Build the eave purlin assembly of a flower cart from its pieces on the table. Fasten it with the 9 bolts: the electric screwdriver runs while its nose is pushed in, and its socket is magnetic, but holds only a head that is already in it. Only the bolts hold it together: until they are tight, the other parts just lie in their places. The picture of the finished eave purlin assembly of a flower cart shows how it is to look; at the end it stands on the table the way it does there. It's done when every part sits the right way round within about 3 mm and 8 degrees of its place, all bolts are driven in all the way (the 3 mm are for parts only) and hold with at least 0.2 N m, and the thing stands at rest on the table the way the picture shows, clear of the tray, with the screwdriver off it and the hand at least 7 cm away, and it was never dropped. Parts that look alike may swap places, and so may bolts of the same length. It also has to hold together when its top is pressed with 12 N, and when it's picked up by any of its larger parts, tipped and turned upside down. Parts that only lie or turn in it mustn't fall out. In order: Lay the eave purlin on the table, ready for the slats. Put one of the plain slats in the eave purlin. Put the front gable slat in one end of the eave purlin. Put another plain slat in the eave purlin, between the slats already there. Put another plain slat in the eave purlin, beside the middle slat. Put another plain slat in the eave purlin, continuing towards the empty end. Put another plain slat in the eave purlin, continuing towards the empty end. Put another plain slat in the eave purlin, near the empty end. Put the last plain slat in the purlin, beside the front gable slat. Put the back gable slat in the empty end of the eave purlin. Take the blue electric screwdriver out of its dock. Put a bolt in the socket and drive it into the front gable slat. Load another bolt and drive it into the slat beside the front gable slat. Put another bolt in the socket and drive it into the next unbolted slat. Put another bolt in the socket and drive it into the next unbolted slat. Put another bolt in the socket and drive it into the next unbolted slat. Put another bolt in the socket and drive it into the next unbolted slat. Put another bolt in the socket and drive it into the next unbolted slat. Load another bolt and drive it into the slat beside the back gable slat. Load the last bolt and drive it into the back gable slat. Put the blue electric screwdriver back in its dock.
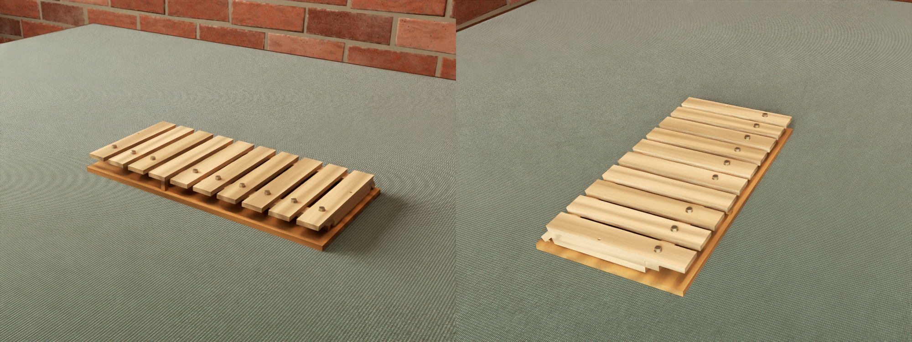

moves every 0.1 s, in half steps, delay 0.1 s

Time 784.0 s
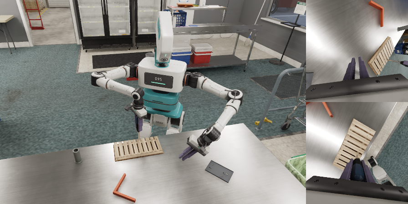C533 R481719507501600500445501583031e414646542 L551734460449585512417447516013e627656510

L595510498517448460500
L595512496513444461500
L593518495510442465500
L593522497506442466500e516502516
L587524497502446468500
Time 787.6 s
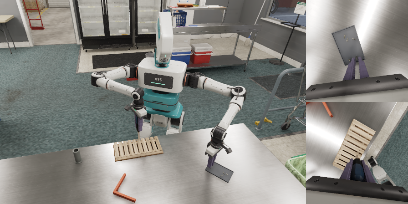C533 R481719507500600500445501583031e414647542 L595748459499600500427499431013e634653516

hold
hold
hold
hold
hold
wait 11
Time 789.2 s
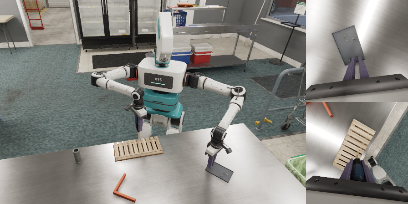C533 R481719507500600500445501583031e414647542 L595748459499600500427499431013e634653516

hold
hold
hold
hold
hold
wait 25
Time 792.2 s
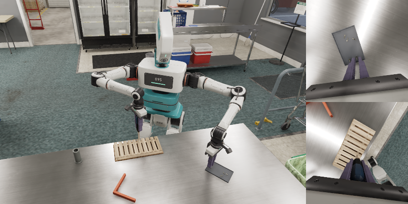C533 R481719507500600500445501583031e414647542 L595748459499600500427499431013e634653516

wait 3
R500500500 L500504502
L500510502
R500500500 L500516502
R500502500 L500518500498500498500
L500516500
R500502500 L500512500500500500487
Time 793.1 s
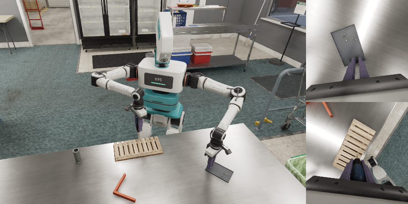C533 R481719507500600500445501583031e414647542 L594751459499600499427499431013e634654516

R502502500
R502504500
hold
R500502498
L502510502
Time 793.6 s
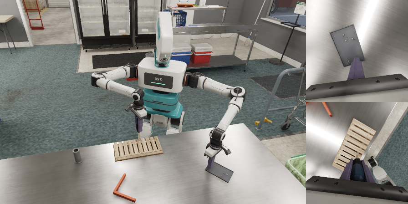C533 R481720507500600499445501583031e415647542 L594751459499600499427498431000e633654516

hold
L500502500500500500500
hold
hold
hold
